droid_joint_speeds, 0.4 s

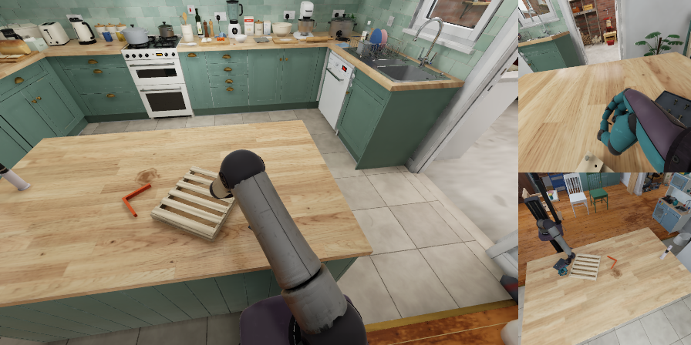R joints -26 63 -1 79 110 -63 15, 666 77 45, 70 -19 -69, -25 -97 2, 0, tips 18 38 106, 19 53 108, 7 44 69, -10 41 61, -22 40 56. Torso joints 638. Base. Camera 23 145 766, 70 -9 -71, -13 -99 0

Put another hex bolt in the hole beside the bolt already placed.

[-0.43, 0.17, -0.47, 0.45, -1.33, 0.20, 1.66, 1.00, 0.000, 0.000, 0.000, 0.000, 0.000, 0.000, 0.000, 0.000, 0.000, 0.000, 0.000, 0.000, 0.000, 0.000, 0.000, 0.000, 0.000, 0.000, 0.000]
